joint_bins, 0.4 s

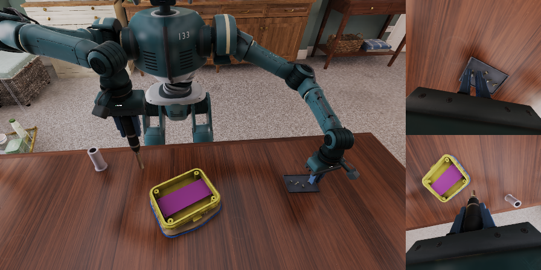R joints 118 30 -106 100 -66 85 66, 437 -101 1059, -1 0 -100, 0 -100 0, 30. L joints 45 62 -50 69 72 -82 14, 466 508 801, -1 1 -100, 21 -98 -1, 12. Torso joints 383. Base. Camera 897 65 1462, -73 6 -68, 8 100 0

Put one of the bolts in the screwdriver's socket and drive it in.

113 74 133 60 130 133 117 0 128 128 128 128 128 128 128 27 128 128 128 128
